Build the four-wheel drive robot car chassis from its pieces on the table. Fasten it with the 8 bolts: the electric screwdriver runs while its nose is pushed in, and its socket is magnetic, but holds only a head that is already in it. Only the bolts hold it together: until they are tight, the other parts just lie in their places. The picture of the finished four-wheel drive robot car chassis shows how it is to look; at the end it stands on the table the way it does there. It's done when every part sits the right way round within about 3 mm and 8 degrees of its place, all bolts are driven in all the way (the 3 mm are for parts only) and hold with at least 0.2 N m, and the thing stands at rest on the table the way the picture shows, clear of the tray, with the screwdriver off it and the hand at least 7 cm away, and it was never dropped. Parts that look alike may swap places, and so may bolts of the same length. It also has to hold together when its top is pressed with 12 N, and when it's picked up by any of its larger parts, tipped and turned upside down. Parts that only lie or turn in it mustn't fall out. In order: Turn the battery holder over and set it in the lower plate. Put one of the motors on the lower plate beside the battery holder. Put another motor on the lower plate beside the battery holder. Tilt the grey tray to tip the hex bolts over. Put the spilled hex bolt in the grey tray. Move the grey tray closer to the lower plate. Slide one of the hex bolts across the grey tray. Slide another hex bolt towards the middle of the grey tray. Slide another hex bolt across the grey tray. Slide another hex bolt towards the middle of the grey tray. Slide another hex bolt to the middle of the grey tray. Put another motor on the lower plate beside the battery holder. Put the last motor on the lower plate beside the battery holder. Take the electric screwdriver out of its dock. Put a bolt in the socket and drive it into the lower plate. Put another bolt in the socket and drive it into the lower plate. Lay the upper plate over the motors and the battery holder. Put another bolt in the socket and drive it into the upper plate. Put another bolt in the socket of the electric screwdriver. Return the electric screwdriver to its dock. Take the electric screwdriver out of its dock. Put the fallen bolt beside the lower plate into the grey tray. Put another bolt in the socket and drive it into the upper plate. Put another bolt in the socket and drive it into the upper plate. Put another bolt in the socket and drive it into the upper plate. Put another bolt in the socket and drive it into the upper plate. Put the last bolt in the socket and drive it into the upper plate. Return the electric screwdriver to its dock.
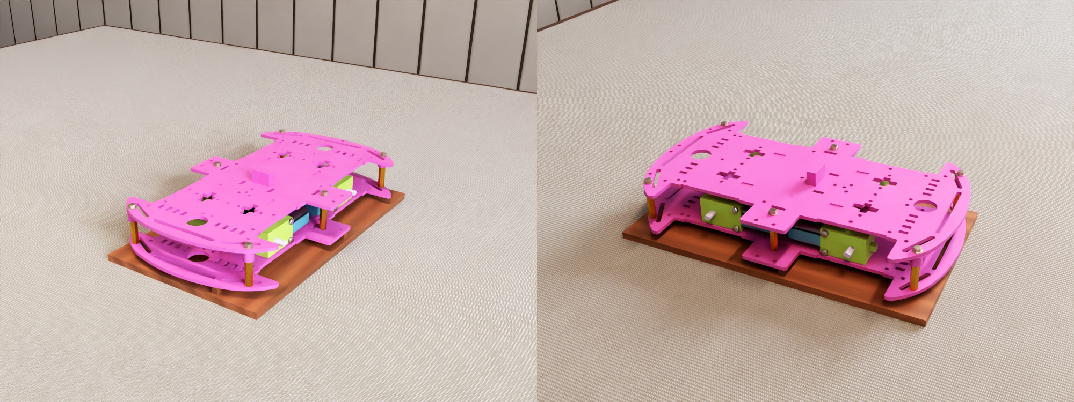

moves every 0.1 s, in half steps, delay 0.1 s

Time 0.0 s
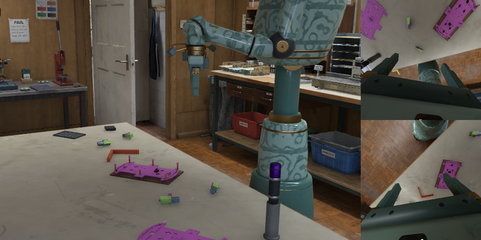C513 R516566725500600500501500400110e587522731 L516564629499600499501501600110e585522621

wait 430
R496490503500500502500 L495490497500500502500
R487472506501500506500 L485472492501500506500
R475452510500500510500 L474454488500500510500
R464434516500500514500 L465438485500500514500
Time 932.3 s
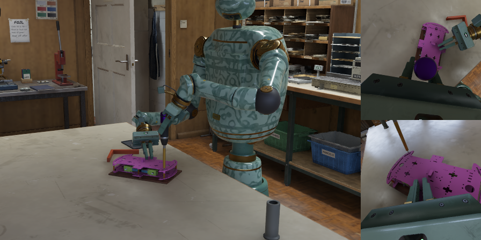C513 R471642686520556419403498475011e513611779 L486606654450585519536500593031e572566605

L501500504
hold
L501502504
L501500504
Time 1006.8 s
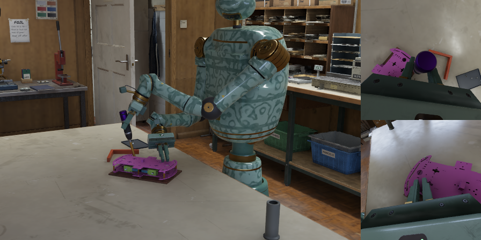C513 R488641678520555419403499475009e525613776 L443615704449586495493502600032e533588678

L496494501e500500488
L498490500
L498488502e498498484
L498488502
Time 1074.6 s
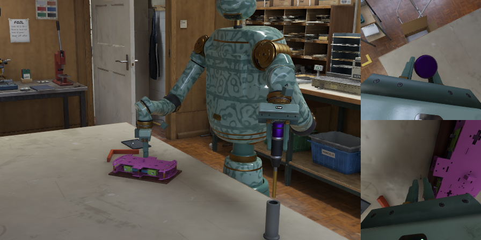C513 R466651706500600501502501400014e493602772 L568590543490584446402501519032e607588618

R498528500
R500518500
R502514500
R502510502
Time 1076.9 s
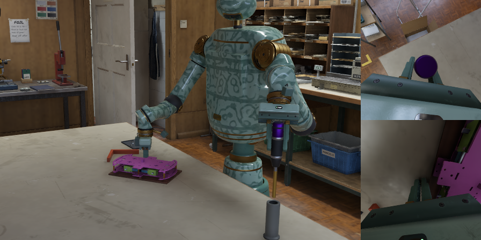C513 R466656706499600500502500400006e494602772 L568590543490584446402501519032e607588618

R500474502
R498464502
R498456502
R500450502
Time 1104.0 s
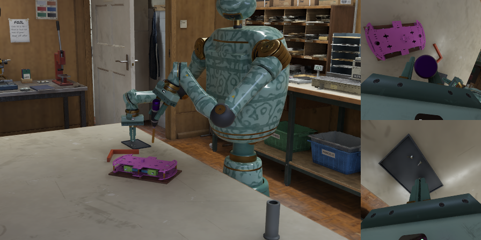C513 R444649786500600501401500484003e505593825 L475601698450587500438464570032e541588646

R502476500
R502486500
hold
hold
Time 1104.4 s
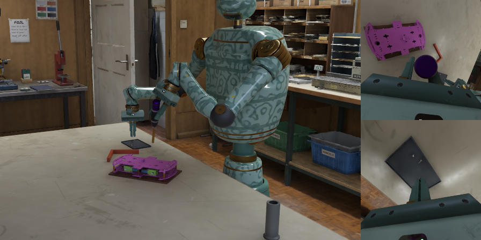C513 R444646786500600501401500484003e504591826 L475601698450587500438464570032e541588646

R500500500
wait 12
R502498498498500500490
R509498480492498499500 L502502500
R520498457481498497500 L502504498
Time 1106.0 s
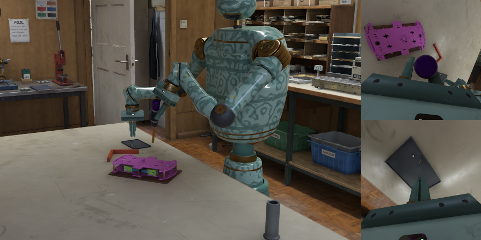C513 R444646785500600499401500483002e504592826 L475601698450587500438464570032e541588646

R530496433473498494500e518520487
R538494415465498493500
R540496407463498494500 L500498500
R538496405460498492500e526530470
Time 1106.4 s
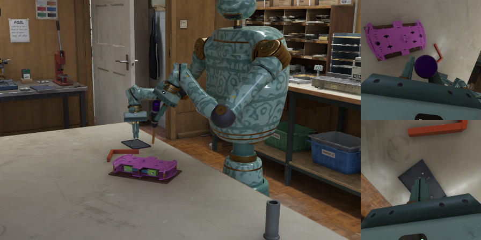C513 R452645767505596474402500481002e509596823 L475602697450587500438464570032e542588646

R538494405458498492500
R536490407460498492500e529532463
R536490407463498494500
R538490405461496494500
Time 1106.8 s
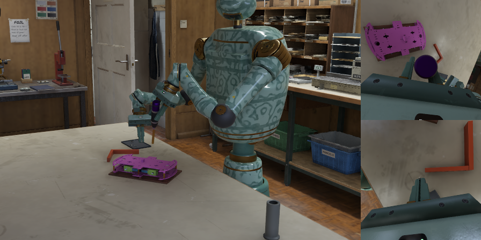C513 R460643746511584447402500480002e515604814 L475602697450587500438464570032e542588646

R540490407460496492500e533528452
R540490407460498492500
R539490411463498494500
R536492420465498493500e534522446
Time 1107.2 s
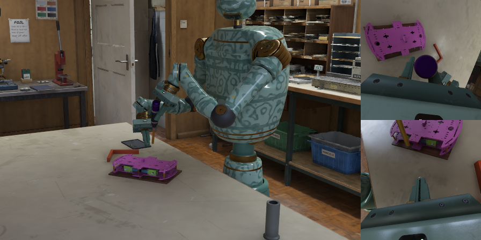C513 R468641728517566427403500478002e521609803 L475602697450587500438464570032e542588646

R527492437471500494500
R518492457481500497500
R509496480492500499500
R503498495
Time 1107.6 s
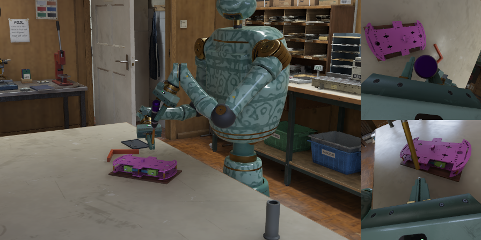C513 R473640716519551416403499477002e526612796 L475602697450587500438464570032e542588646

hold
hold
hold
hold
hold
hold
hold
R502500500
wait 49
L502502502
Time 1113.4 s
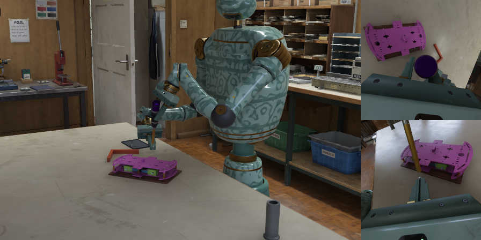C513 R473640716519551416403499477002e526612796 L475602697450587500438464570032e542588646

L503508506
L503512508
L503510508
R500498500 L503506506
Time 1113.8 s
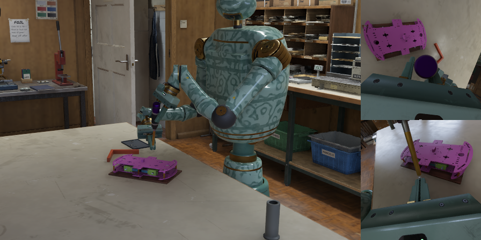C513 R473640716519551416403499477002e526612796 L475604699450587500438464570032e543589647

L503504504
L503504504
L500502502
L500502502
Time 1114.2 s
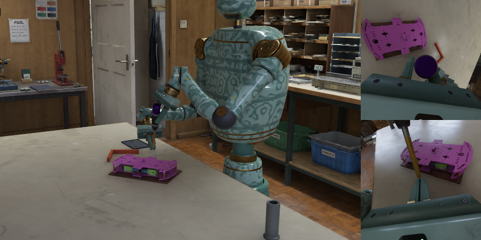C513 R473640716519551416403499477002e526612796 L475605699450587500438464570032e543590647

L500502500
L500502500
L502502500
hold
L503502504
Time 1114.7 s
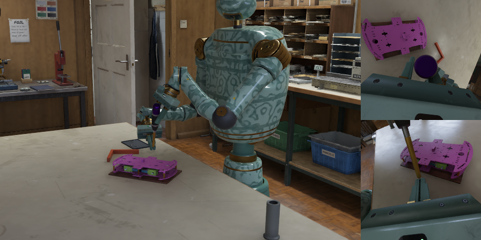C513 R473640716519551416403499477002e526612796 L475606699450586500438464570032e543590647

hold
L501502504
L499502504
L498502502
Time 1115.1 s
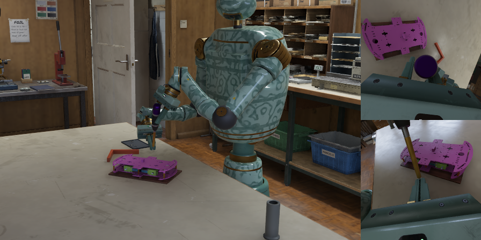C513 R473640716519551416403499477002e526612796 L475606699450586500438464570032e543590647

L498502502
L500504502
L503506504
L503508504
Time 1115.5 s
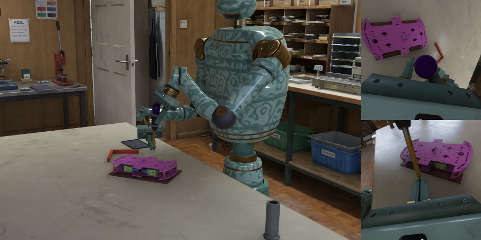C513 R473640716519551416403499477002e526612796 L475606700450586500438464570032e543590647

L501508504
L501508504
L501508504
L501506504
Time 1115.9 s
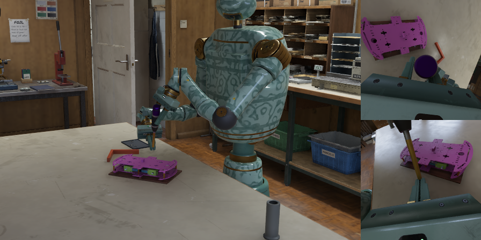C513 R473641716519552416403499477002e526612796 L475607700450586500438464570032e543590648

L501506504
L501506504
R502494498 L501506504
hold
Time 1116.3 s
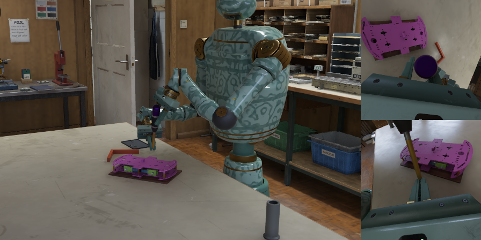C513 R473641716519552417403499477003e526612796 L475607700450587499438465570032e543591648

hold
hold
hold
hold
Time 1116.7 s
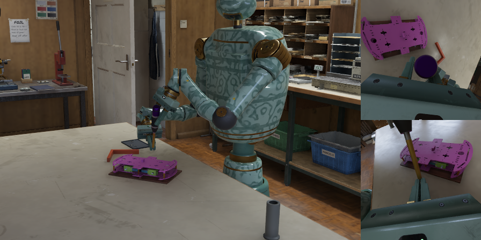C513 R473641716519552416403499477003e526612796 L475608700450587500438465570032e543591648

hold
hold
R501494496496498499515
R501494496498498498509 L502500502
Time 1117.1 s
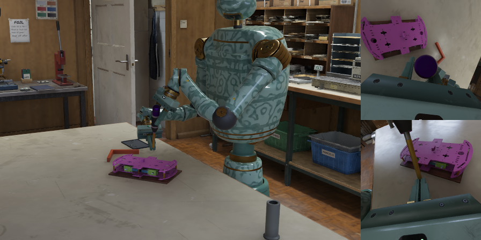C513 R473641716519552416403499477004e526612796 L475608700450587499438465570032e543590648

L502498500
R502498502498500500500 L501494496
L502490498
hold
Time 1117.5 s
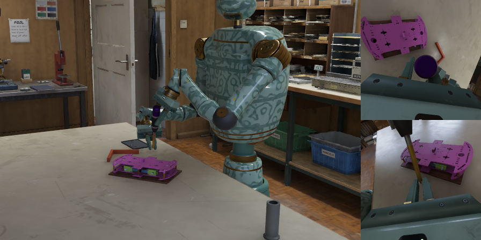C513 R473640715519551416403499477012e526612796 L475607700450587500438464570032e543590647

R500500500
hold
hold
hold
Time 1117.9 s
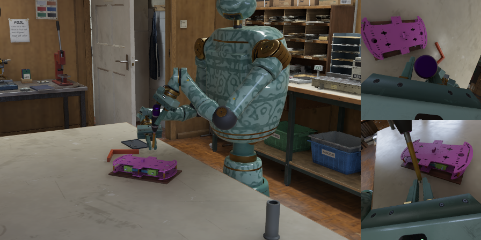C513 R473640715519550416403499477012e525612796 L475607700450587500438464570032e543590647

hold
hold
hold
hold
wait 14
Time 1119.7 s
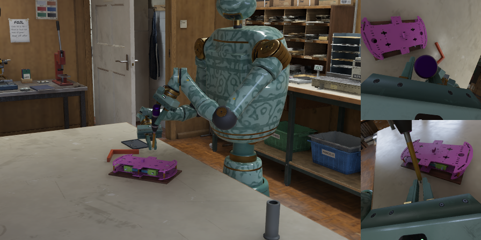C513 R473640715519550416403499477012e525612796 L475607700450587500438464570032e543590647

hold
hold
hold
hold
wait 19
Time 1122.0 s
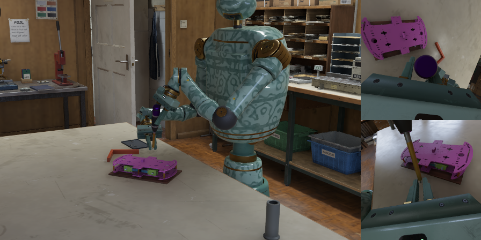C513 R473640715519550416403499477012e525612796 L475607700450587500438464570032e543590647

hold
hold
hold
hold
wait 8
